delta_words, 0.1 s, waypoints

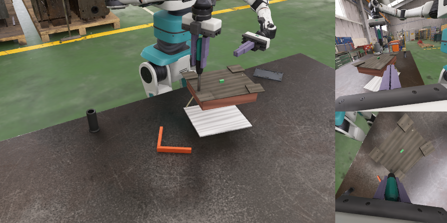R 113 490 965, 1 100 1, 79 0 -61, 27. L 319 588 1252, -74 14 -66, -67 0 74, 2. Base. Camera 802, 0 59 81, 100 0 0

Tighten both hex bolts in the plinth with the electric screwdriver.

R down 1 tipnear 1 cw 1 tipleft 1 close 27 L right 0 tipaway 0 close 2 B500500500
